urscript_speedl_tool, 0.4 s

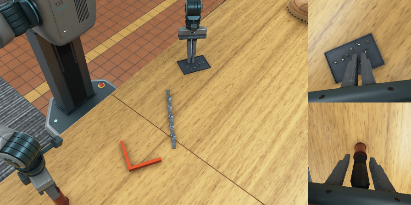R -325 877 329, -1 100 0, 62 1 -79, 51. L 190 987 1033, 3 94 -34, -100 0 -9, 8. Base. Camera 1020, 0 79 61, 100 0 0

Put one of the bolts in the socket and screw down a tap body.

speedl(in_tool([0.000, -0.001, 0.000, 0.00, 0.00, 0.00]), a=5) # right
rq_move(234) # right
speedl(in_tool([0.000, 0.001, 0.001, 0.00, 0.00, 0.00]), a=5) # left
rq_move(237) # left
set_base([0.000, 0.000, 0.000])
